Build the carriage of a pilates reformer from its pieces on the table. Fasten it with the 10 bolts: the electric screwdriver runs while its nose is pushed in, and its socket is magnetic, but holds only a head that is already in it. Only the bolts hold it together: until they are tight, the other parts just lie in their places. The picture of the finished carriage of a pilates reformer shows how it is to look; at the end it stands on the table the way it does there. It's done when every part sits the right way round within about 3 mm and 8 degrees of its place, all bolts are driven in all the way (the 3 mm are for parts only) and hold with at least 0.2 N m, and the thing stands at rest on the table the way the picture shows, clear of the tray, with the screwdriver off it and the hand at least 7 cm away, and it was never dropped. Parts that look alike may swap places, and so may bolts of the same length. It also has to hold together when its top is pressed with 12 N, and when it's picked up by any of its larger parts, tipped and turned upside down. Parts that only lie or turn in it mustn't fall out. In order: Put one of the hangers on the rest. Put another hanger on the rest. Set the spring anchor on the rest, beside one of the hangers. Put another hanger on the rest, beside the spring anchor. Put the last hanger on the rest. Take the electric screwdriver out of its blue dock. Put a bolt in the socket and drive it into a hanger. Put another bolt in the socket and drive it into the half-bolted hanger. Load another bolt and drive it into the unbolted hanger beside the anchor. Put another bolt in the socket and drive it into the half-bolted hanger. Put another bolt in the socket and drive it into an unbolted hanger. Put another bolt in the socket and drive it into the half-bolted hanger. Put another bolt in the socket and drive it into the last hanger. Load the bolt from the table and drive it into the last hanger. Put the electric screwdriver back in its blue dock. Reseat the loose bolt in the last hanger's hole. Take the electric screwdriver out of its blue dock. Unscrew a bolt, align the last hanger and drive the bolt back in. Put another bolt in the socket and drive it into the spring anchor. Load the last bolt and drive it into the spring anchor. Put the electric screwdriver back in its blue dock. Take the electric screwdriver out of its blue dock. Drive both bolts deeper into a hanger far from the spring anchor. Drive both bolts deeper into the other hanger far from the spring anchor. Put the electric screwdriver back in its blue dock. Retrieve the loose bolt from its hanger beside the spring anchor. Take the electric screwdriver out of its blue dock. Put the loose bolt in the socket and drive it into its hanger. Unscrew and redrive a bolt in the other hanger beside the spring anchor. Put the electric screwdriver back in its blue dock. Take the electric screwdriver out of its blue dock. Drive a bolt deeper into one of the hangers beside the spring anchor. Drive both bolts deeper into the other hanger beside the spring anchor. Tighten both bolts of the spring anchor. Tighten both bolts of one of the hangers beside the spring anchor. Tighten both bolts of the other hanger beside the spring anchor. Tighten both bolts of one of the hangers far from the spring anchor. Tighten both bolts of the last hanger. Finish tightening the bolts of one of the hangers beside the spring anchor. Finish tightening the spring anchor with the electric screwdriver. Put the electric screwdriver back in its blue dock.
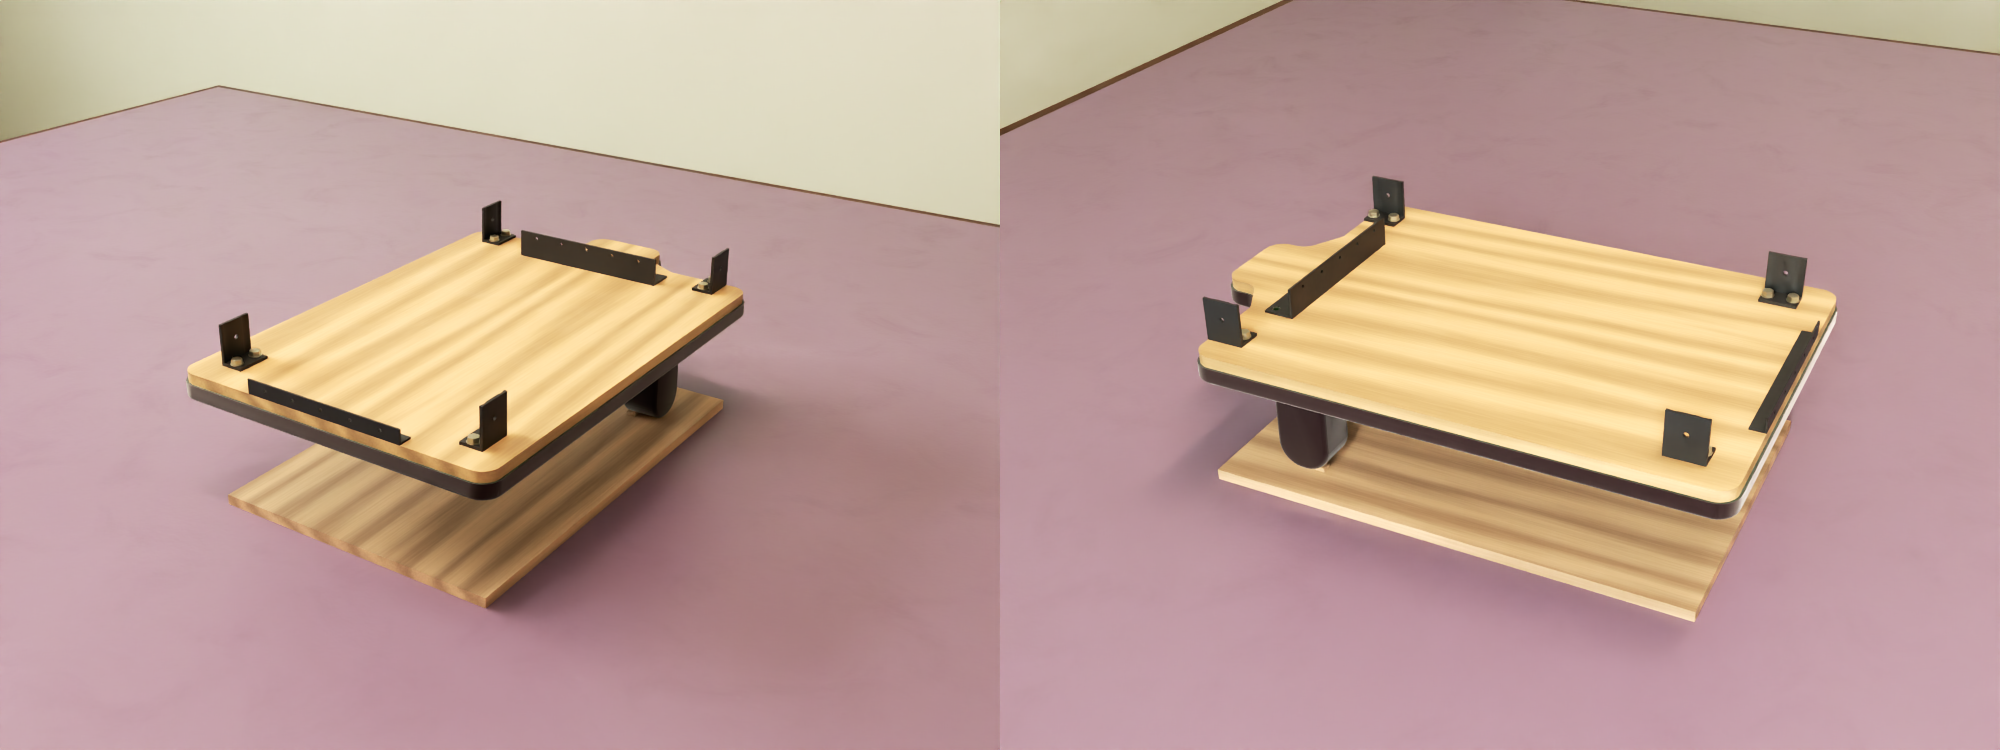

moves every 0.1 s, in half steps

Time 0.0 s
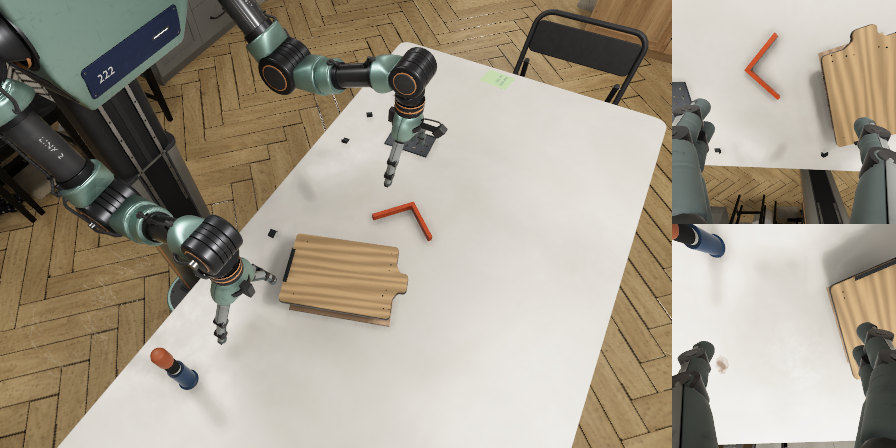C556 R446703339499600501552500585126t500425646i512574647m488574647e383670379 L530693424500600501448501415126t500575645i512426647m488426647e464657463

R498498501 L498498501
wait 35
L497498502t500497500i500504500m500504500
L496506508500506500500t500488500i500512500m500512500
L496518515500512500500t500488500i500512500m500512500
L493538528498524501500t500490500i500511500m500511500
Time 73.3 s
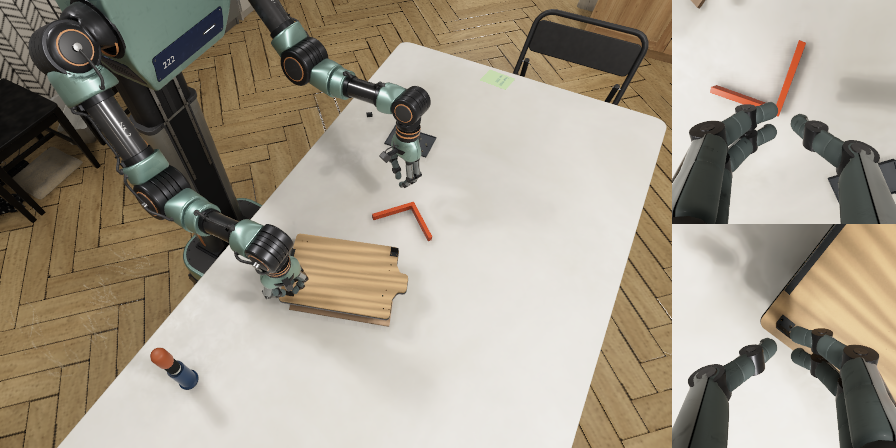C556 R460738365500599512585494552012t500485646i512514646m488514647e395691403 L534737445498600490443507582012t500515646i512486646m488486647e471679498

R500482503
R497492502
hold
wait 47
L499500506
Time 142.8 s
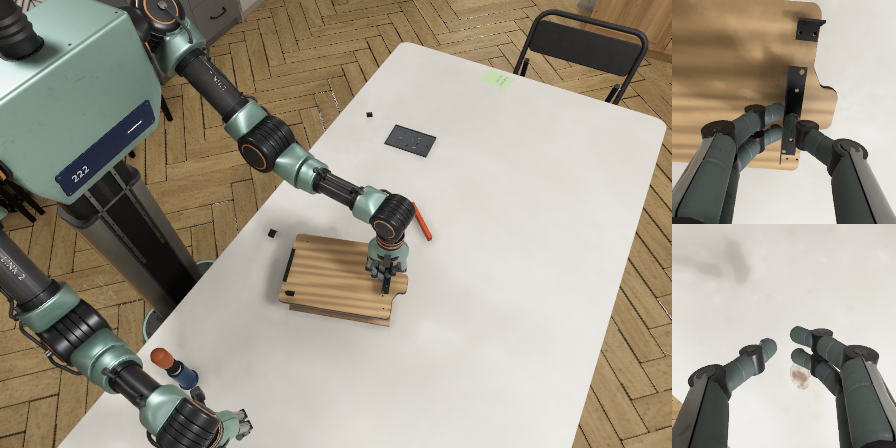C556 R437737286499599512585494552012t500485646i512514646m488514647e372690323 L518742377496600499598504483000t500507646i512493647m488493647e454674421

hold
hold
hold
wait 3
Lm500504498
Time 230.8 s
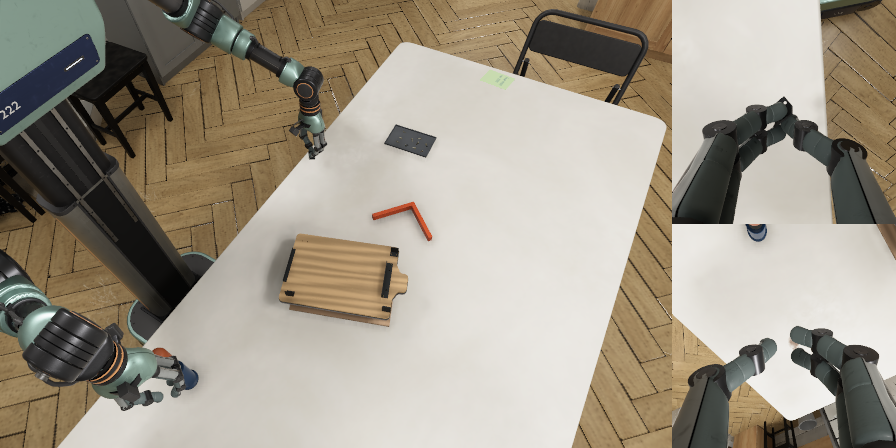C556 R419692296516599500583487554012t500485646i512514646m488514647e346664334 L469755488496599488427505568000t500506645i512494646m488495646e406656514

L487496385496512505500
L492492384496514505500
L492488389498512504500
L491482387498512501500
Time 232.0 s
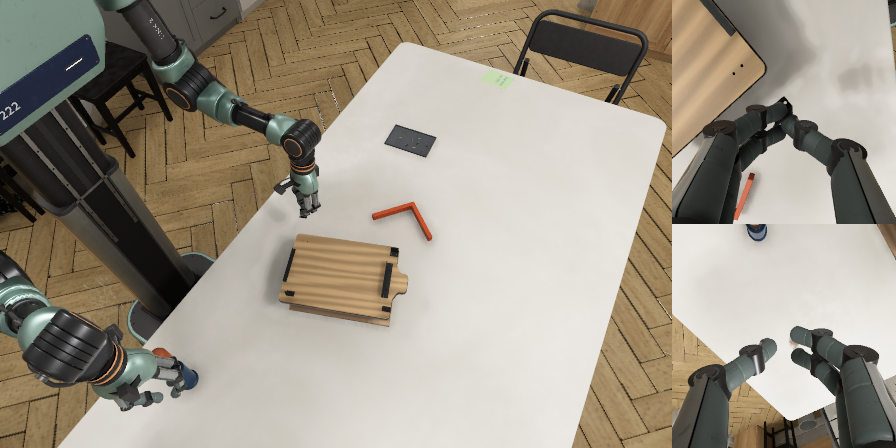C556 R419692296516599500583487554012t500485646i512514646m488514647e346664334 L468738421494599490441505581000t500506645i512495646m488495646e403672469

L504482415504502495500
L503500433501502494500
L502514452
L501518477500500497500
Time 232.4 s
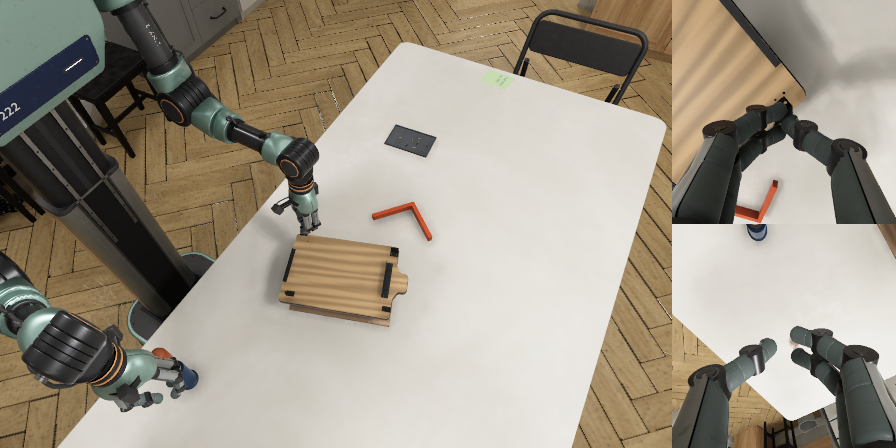C556 R419692296516599500583487554012t500485646i512514646m488514647e346664334 L469739408497600491442505582000t500506645i512495646m488495646e404671456

L500514493
L498508501
hold
hold
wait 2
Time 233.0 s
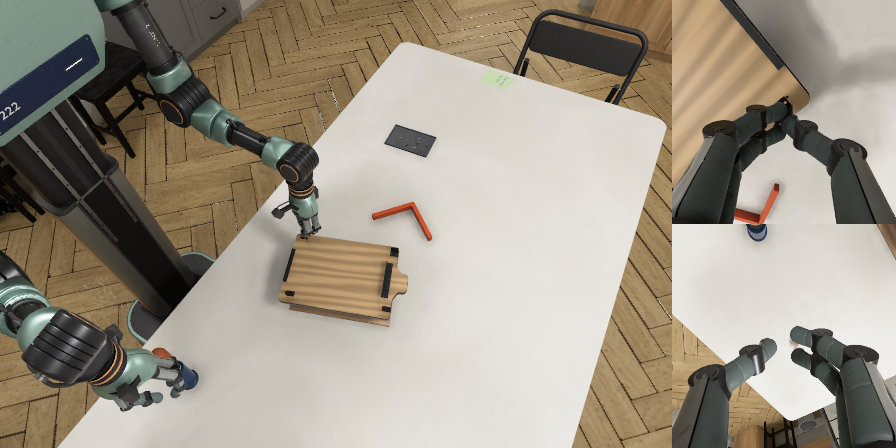C556 R419692296516599500583487554012t500485646i512514646m488514647e346664334 L469741408498600491442506582000t500506645i512495646m488495646e404671454

hold
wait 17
L498502501i500503499
L498508501
L497516502
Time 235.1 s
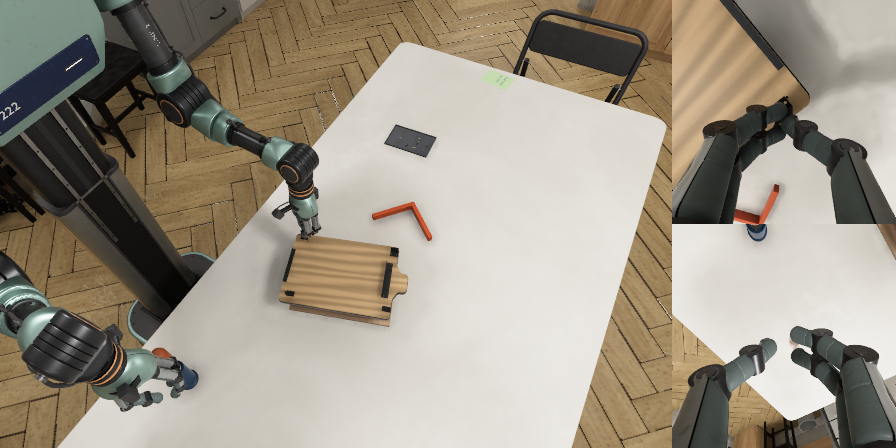C556 R419692296516599500583487554012t500485646i512514646m488514647e346664334 L469742408498600491442506582000t500506645i512495646m488495646e404671454

L497522502500498500500i500502499
L497522502
L498516501
L498510501
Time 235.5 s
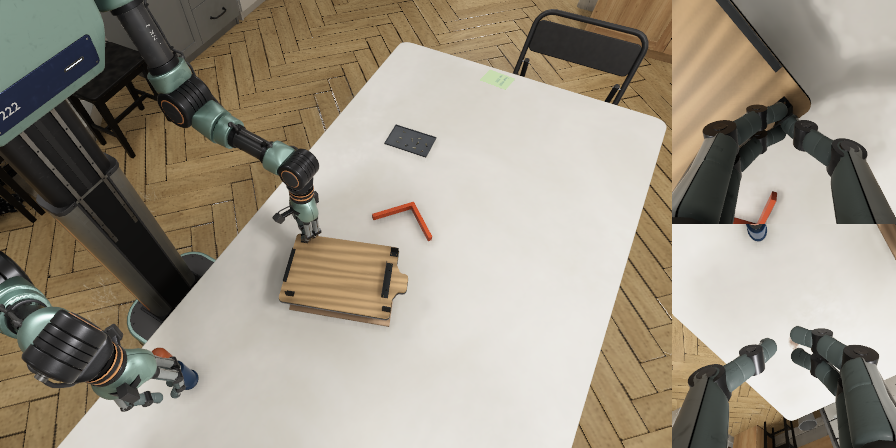C556 R419692296516599500583487554012t500485646i512514646m488514647e346664334 L469746408497600492442505581000t500506645i512495646m488495646e405670454

L498506501
L498504501
hold
Lt500501500i500499500m500499500
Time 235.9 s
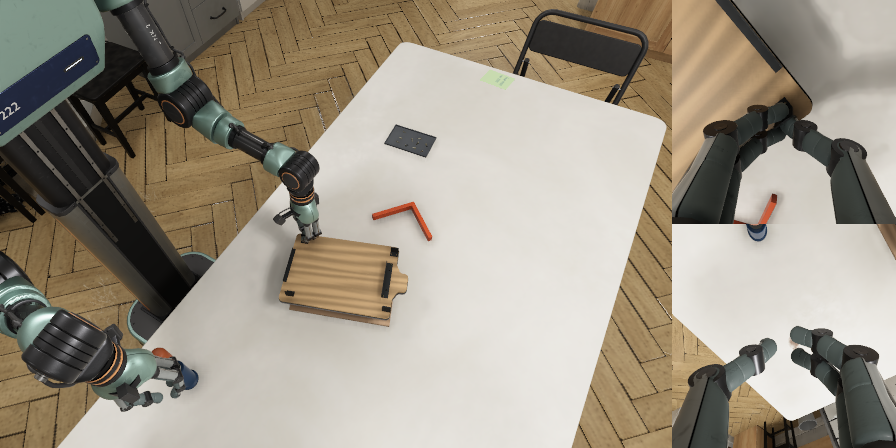C556 R419692296516599500583487554012t500485646i512514646m488514647e346664334 L469747408498600491442505581000t500505645i512496646m488495646e405670454

Lt500506501i500494501m500495501
Lt500509501i500491501m500492501
Lt500509501i500491501m500492501
Lm500494500
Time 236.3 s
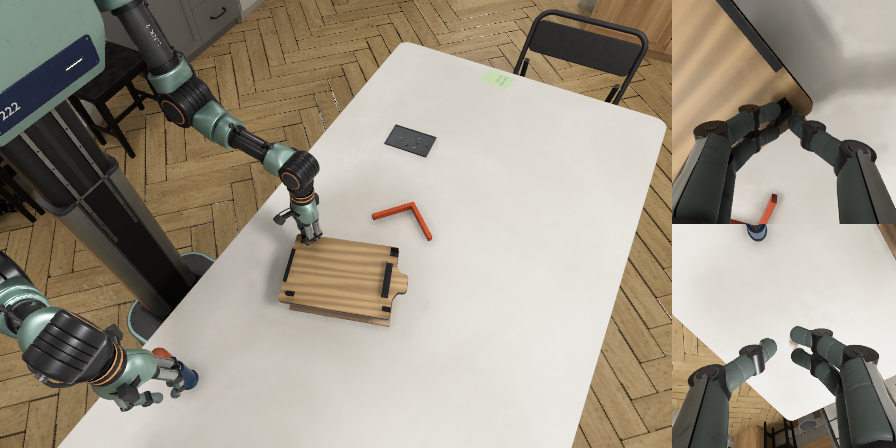C556 R419692296516599500583487554012t500485646i512514646m488514647e346664334 L469747408498600491442505581009t500514646i512488647m488488647e405670454

hold
Li500499500
hold
L498494501
L498488501
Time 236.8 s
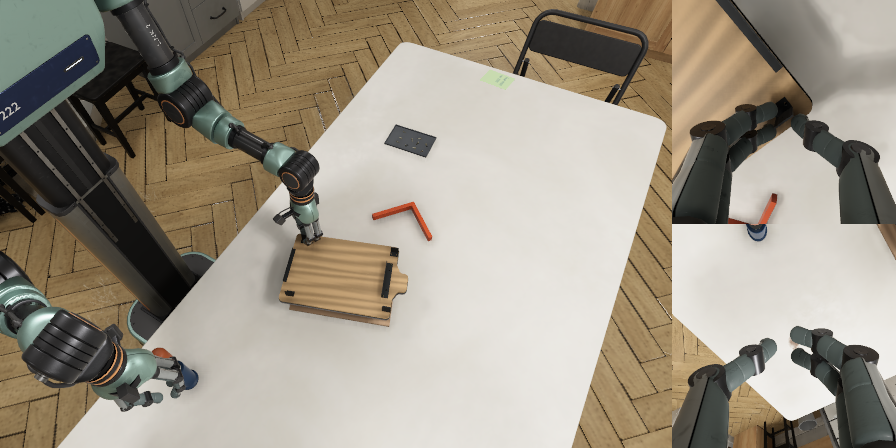C556 R419692296516599500583487554012t500485646i512514646m488514647e346664334 L469747408498600491442506581013t500515646i512486647m488486647e405670454

L498478501
L497472502
L498468501
L498466501
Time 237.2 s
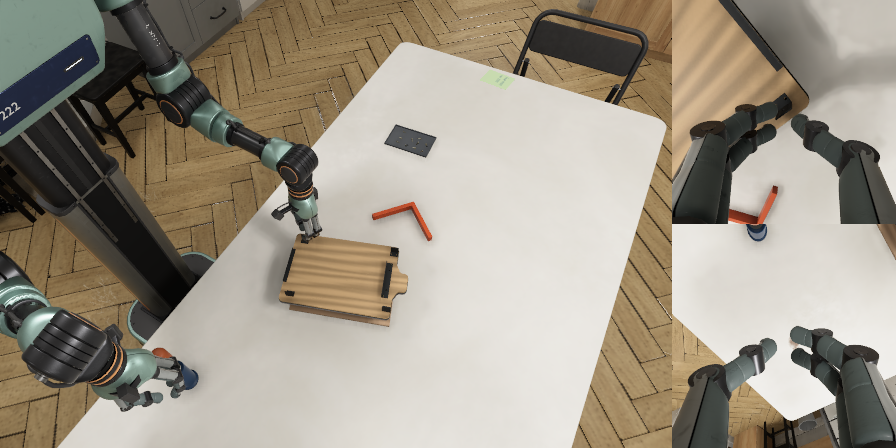C556 R419692296516599500583487554012t500485646i512514646m488514647e346664334 L469741408498600491442506581013t500515646i512486647m488486647e404671454

L500468500
L497472500
L497482500
L498492501
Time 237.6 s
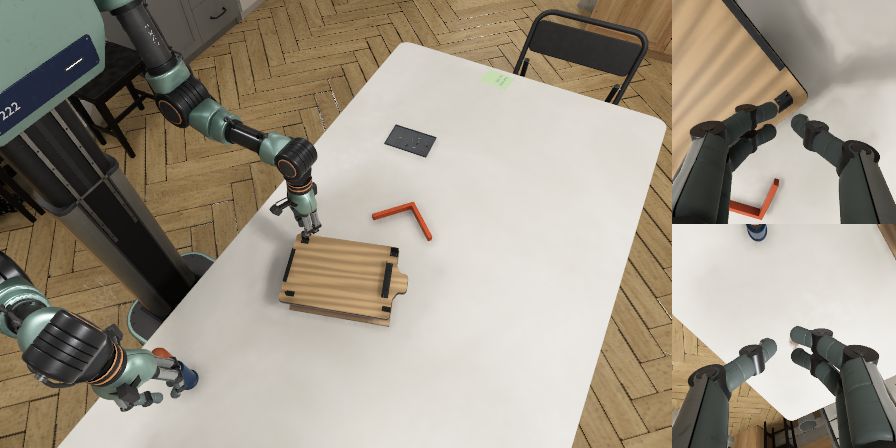C556 R419692296516599500583487554012t500485646i512514646m488514647e346664334 L469737408498600491442506581013t500515646i512486647m488486647e403671454

hold
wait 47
R497500502t500496500i500504501m500504500
R493504508500502500500t500488500i500513501m500513500
R487514517501506502500t500480500i500521500m500520500
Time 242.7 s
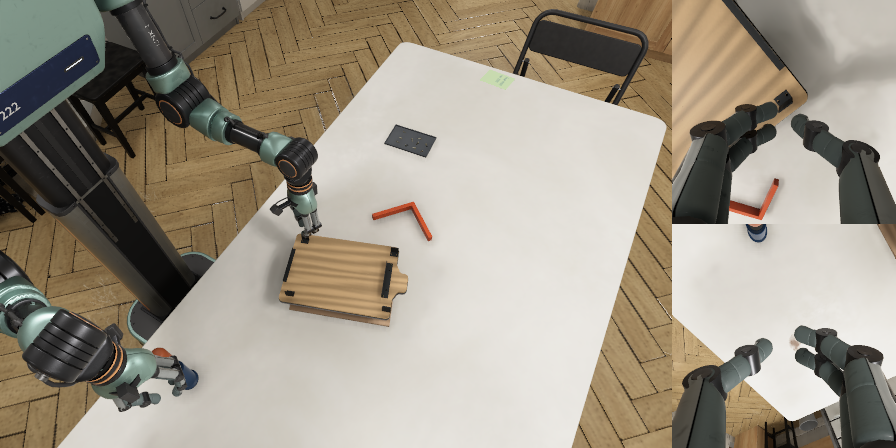C556 R418693297516599500584487553026t500478646i512521647m488521647e346665334 L469737408498600491442505581013t500515646i512486647m488486647e403671454

R481528531502512506500t500480500i500520500m500520500
R472540543503518508500
R463550555502522509500
R455556563503526510500
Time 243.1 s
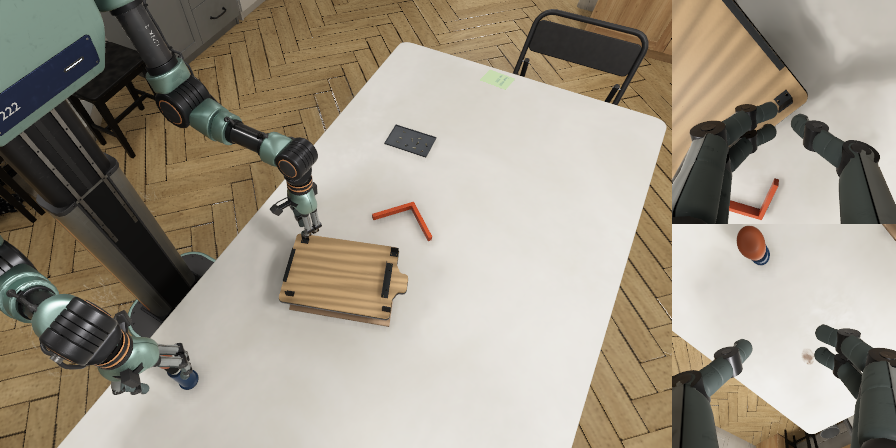C556 R412702306510599500591491541059t500461646i512537647m488537647e342669342 L469737408498600492442505581013t500515646i512486647m488486647e403671454

R450554570503528510500
R447552569503530510500i500501500m500501500
R450544564503528510500
R458534554503524510500
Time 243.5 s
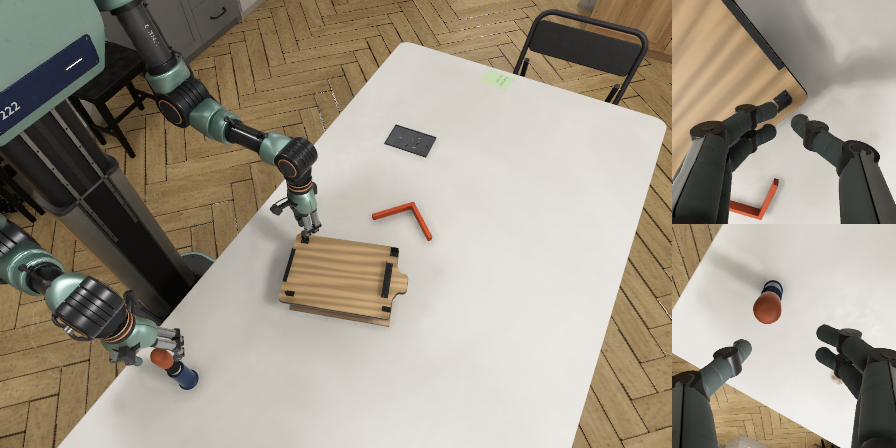C556 R402712319503600501598497522060t500461646i512538647m488538647e335673357 L469737408498600491442506581013t500515646i512486647m488486647e403671454

R469522538500518507500
R478514524501512504500
R488506511
hold
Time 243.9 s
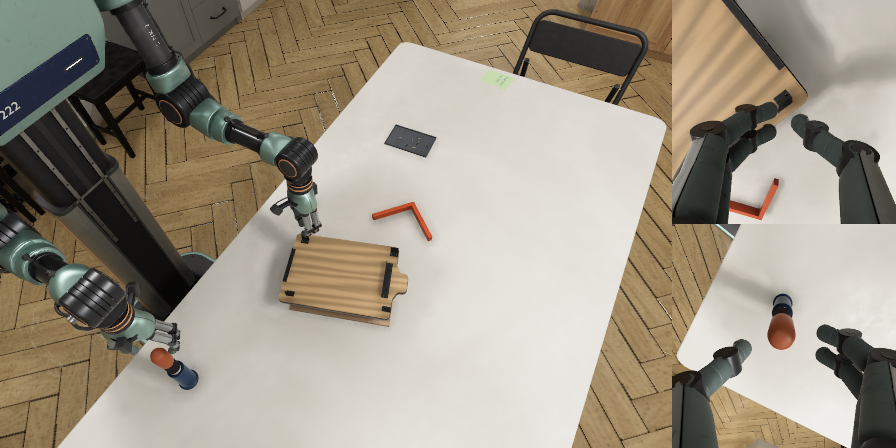C556 R398715324500600501599500515060t500461646i512538647m488538647e332673364 L469737408498600491442506581013t500515646i512486647m488486647e403671454

hold
hold
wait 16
R496502501
R494506499
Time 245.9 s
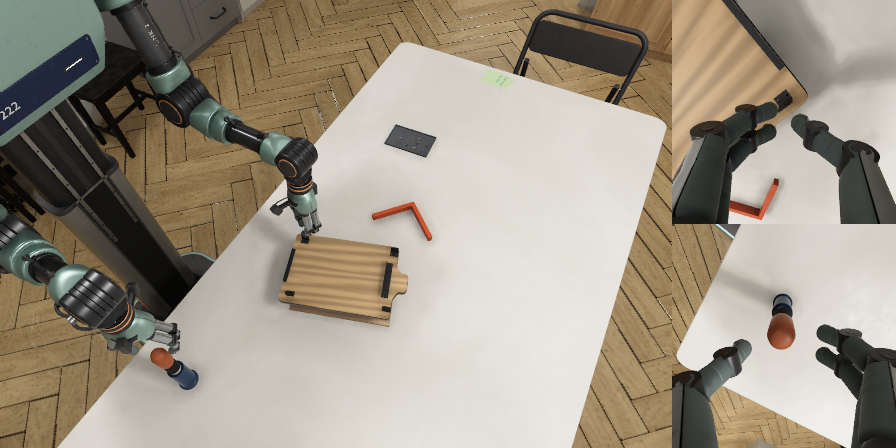C556 R398715323500600501599500515060t500461646i512538647m488538647e332673364 L469737408498600491442506581013t500515646i512486647m488486647e403671454

R495516496498500501500
R495530496
R495544496
R493556498
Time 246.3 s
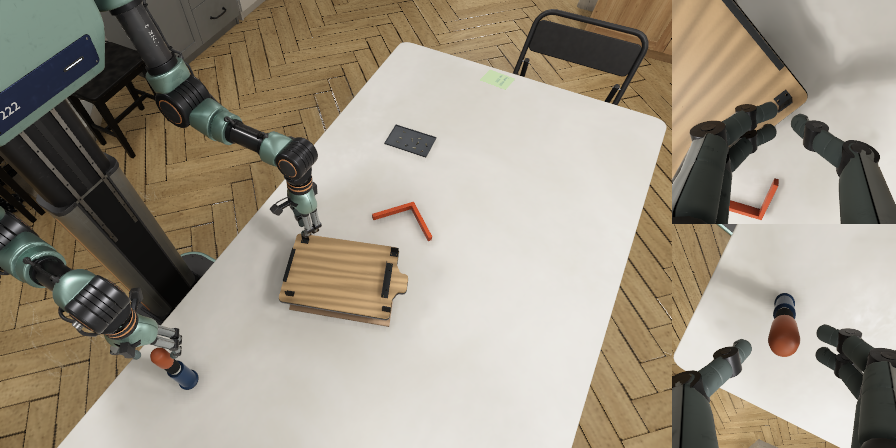C556 R398721323500600500599500515060t500461646i512538647m488538647e331673363 L469737408498600491442506581013t500515646i512486647m488486647e403671454

R496562498
R497564500
R498562501
R500554503
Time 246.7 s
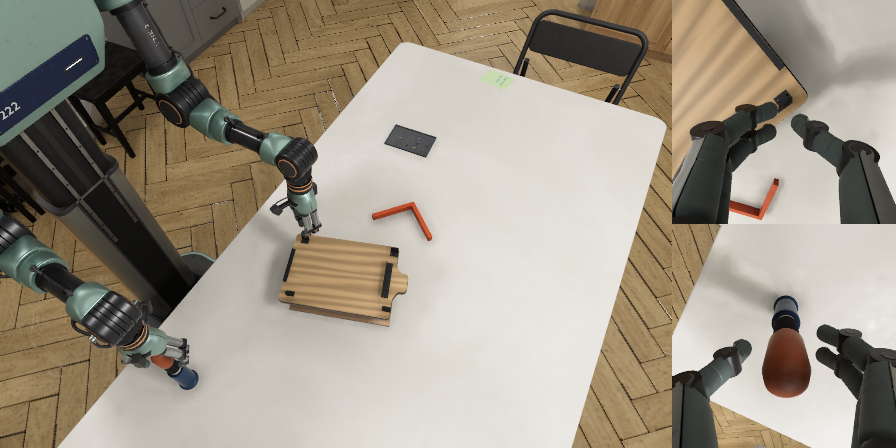C556 R397734322499600501599501515060t500461646i512538647m488538647e330674363 L469737408498600491442506581013t500515646i512486647m488486647e403671454

R500544503
R498532501
R496520501
R496512501
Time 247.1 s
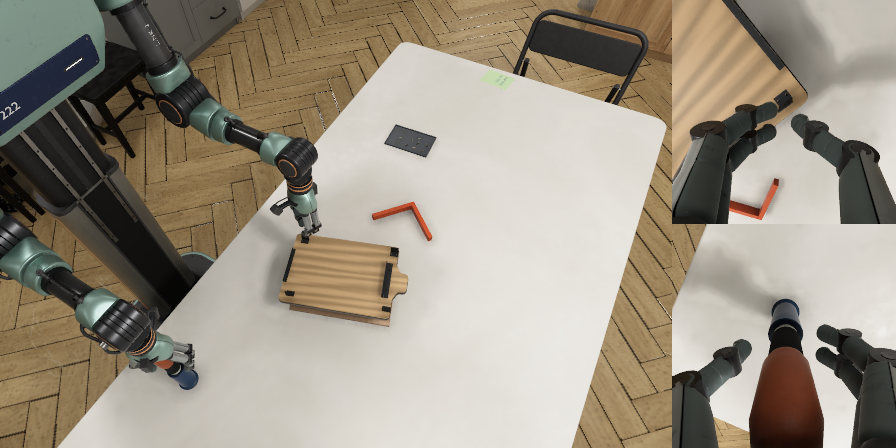C556 R397742322500600500599500515060t500461646i512538647m488538647e330673363 L469737408498600491442506581013t500515646i512486647m488486647e403671454

R497506502
hold
hold
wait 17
Rt500505500i500495500m500495500
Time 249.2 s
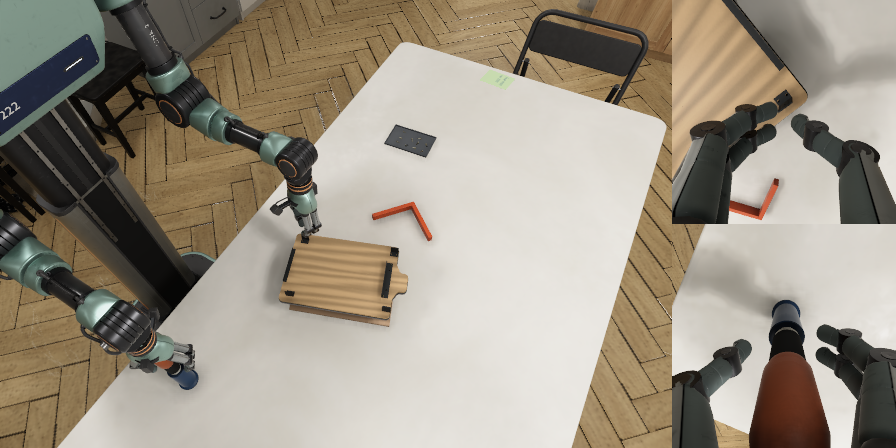C556 R397743322500600500599500515060t500461646i512538647m488538647e330673363 L469737408498600491442506581013t500515646i512486647m488486647e403671454

R500500500
R502502499t500505500i500495500m500495500
R502504499m500498500
R498506501t500510498i500492499m500493499
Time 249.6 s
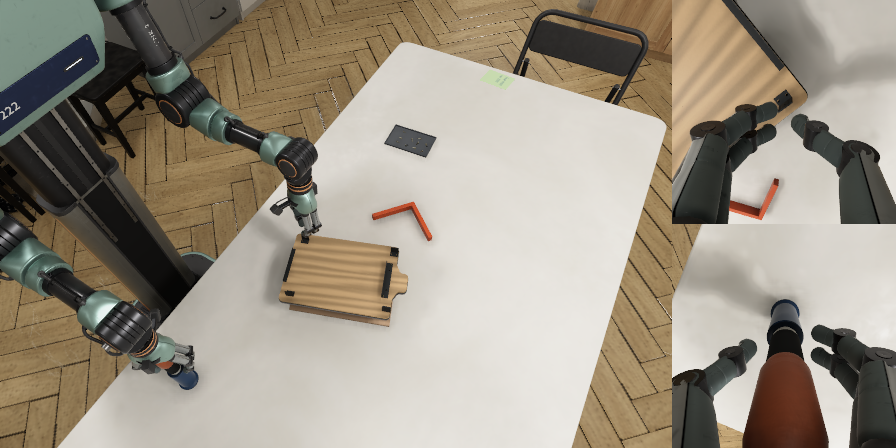C556 R397744322500600500599500515049t500466646i512533647m488533647e330673363 L469737408498600491442506581013t500515646i512486647m488486647e403671454

R498506501t500517495i500487497m500487497
R498506501t500501500i500499500m500499500
R498504501t500494502i500504501
hold
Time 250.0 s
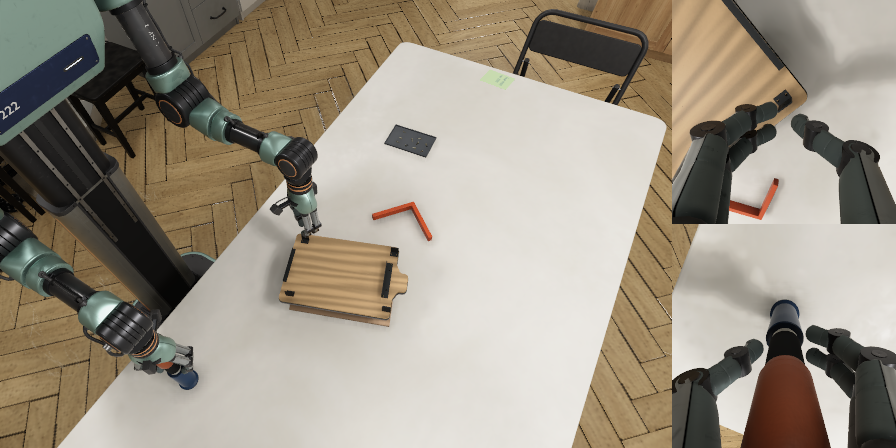C556 R398744322500600500599500515042t500470645i512529647m488529646e330673363 L469737408498600491442506581013t500515646i512486647m488486647e403671454

Rt500496501
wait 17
Rt500506500i500495500m500495500
hold
Rt500506500i500494500m500495500
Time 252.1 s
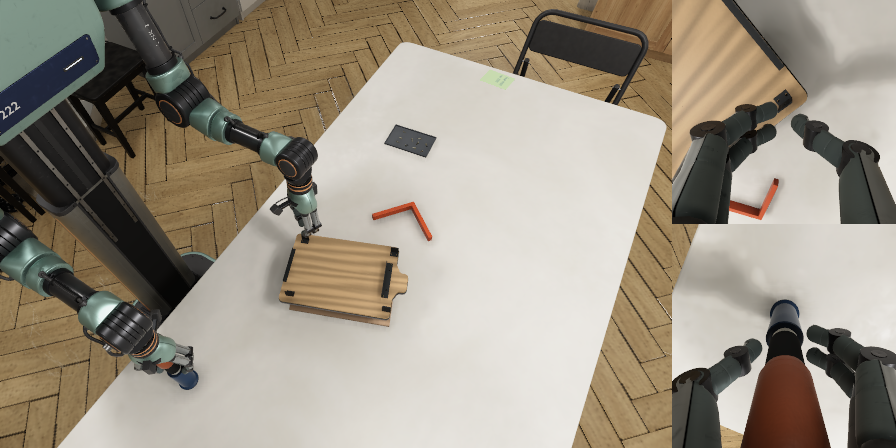C556 R398744322500600500599500515038t500472646i512528647m488528646e330673363 L469737408498600491442506581013t500515646i512486647m488486647e403671454

Rt500506500i500494500m500495500
Rt500506500i500494500m500495500
Rt500506500i500494500m500495500
Rt500506500i500494500m500495500
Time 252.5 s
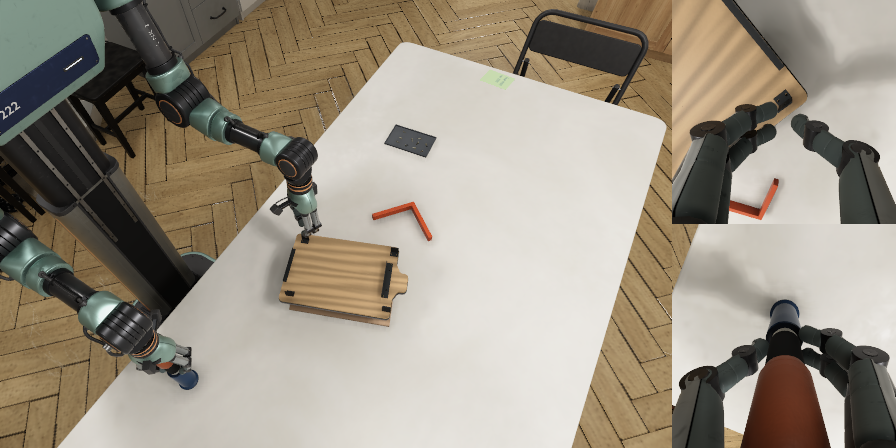C556 R398744322500600500599500515026t500478646i512521647m488522646e330673363 L469737408498600491442506581013t500515646i512486647m488486647e403671454

Rt500501500i500494500m500495500
R498504501t500500499i500499499m500495500
Rt500507497i500495498m500497499
Rt500521492i500486495m500489496
Rt500532484i500477490m500480491
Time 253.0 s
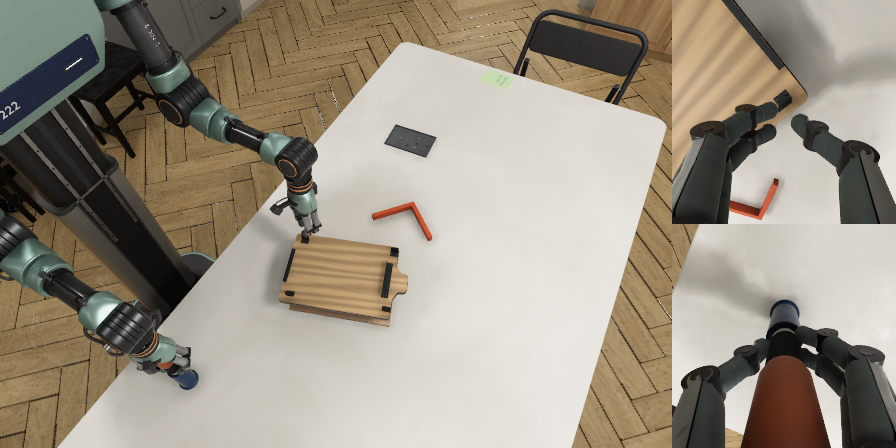C556 R397745322500600500599500515021t500480646i512518646m488518646e330673363 L469737408498600491442506581013t500515646i512486647m488486647e403671454

Rt500536480i500473488m500476489
hold
Rt500534481m500476489
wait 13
Rm500475489
hold
hold
hold
hold
hold
hold
R498502501
R498496501
R498488501
R501474502m500475488
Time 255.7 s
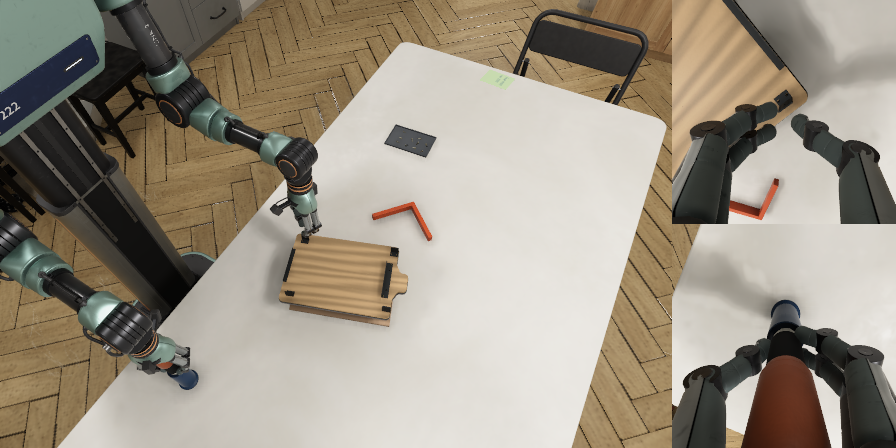C556 R397744322499600500599500515019t500482645i512518646m488518646e330674363 L469737408498600491442505581013t500515646i512486647m488486647e403671454

R501458502t500533481
R500442503
R497432502
R497424500
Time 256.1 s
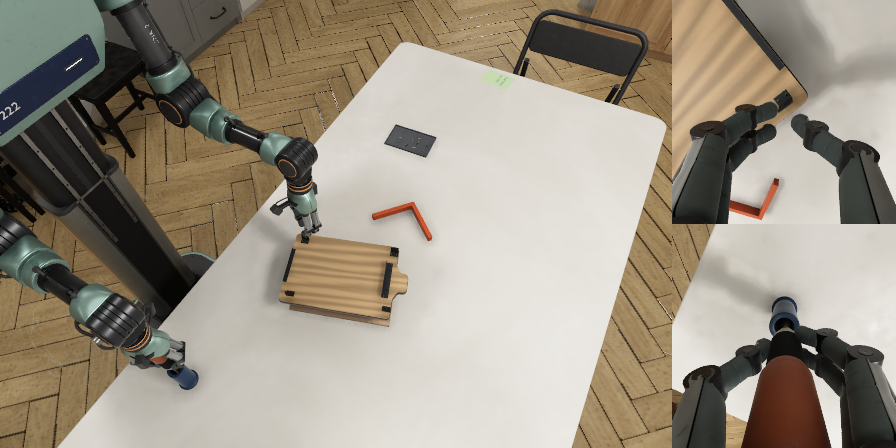C556 R398734322500600500599500515019t500482645i512518646m488518646e330674363 L469737408498600491442506581013t500515646i512486647m488486647e403671454

R497426500
R500432500
R500442500
R500452500
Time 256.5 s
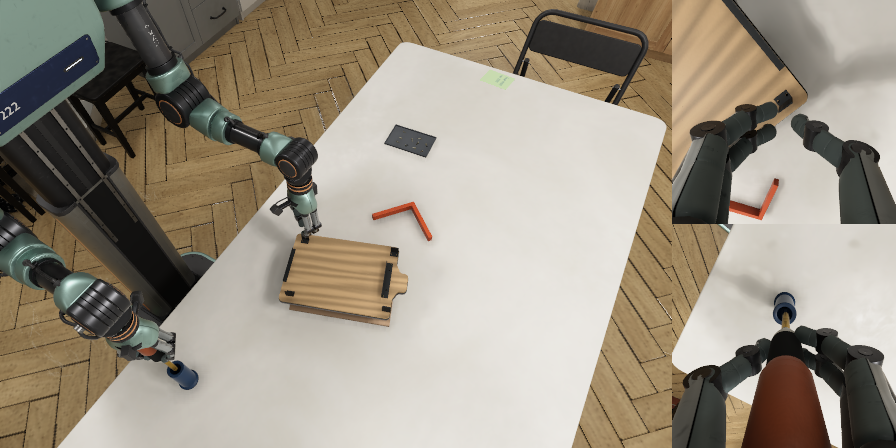C556 R398720322500600500599500515019t500482645i512518646m488518646e330673363 L469737408498600492442505581013t500515646i512486647m488486647e403671454

R498464501
R498476501
R498486501
hold
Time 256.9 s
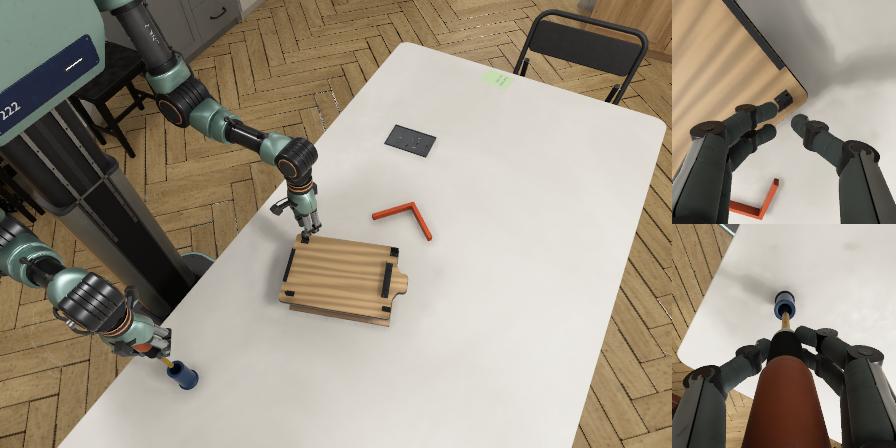C556 R398715322500600500599500515019t500482645i512518646m488518646e331673362 L469737408498600491442506581013t500515646i512486647m488486647e403671454

hold
hold
hold
hold
hold
hold
hold
hold
hold
hold
hold
hold
hold
hold
hold
Rt500533482
hold
hold
hold
hold
hold
hold
hold
hold
hold
hold
hold
hold
Rm500474487
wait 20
R495494496 L501492504
R492488489499498498500 L504484509
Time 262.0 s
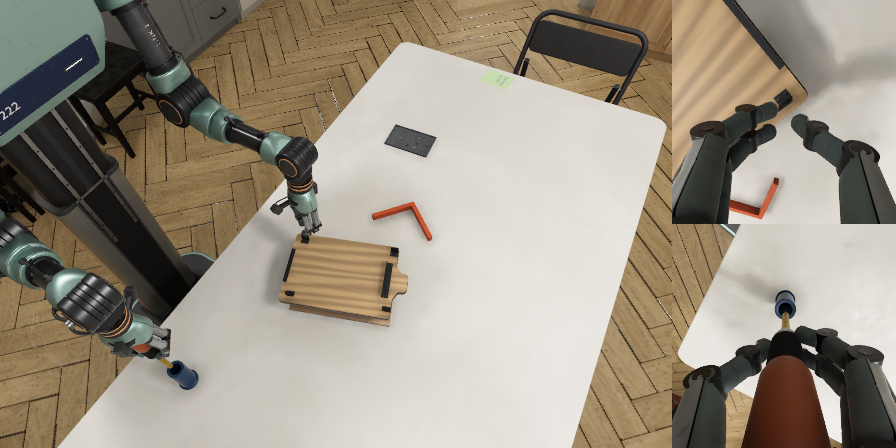C556 R397715321500600500599500515019t500482645i512518646m488518646e331673362 L469736408498600492442505581013t500515646i512486647m488486647e403671455

R484482475498494497500 L511470522502502499500
R474474462498490497500 L519454533
R463466450498486494500 L523438545504504499500
R454458444498482494500 L524426552504506499500
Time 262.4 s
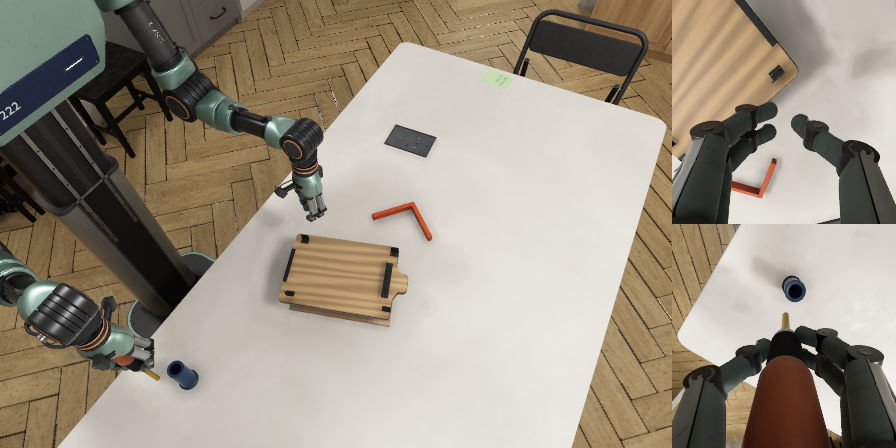C556 R392710313503600499597497523019t500482645i512518646m488518646e324673352 L474726415498600494443504582013t500515646i512486647m488486647e406671459

R448452446498478497500 L523418558506508498500
R448446454499476498500 L518414561506508498500
R451440461500476500500 L513416558506508498500
R453436470501474502500 L508424548506508498500
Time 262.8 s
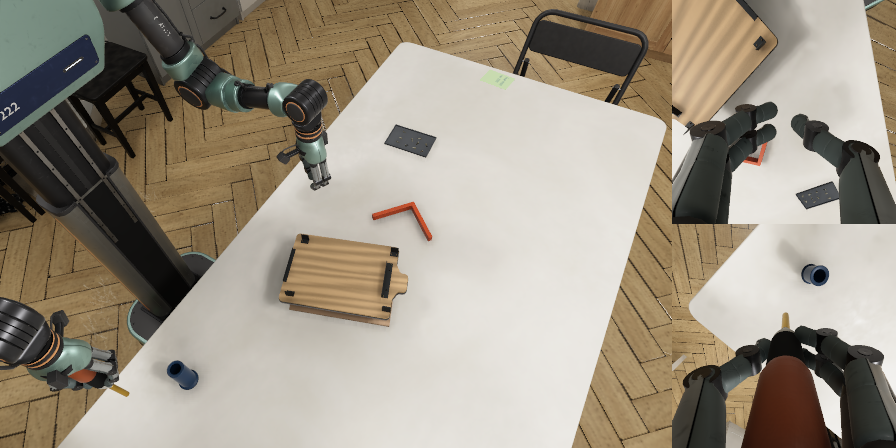C556 R382699303504600499592497539019t500482645i512517646m488518646e309665332 L477709427500600497448502586013t500515646i512486647m488486647e411670468

R455438479501474504500 L506438538506508498500
R459446488502476506500 L503458528504506499500
R466456495502480506500 L501474519
R477468499504486505500
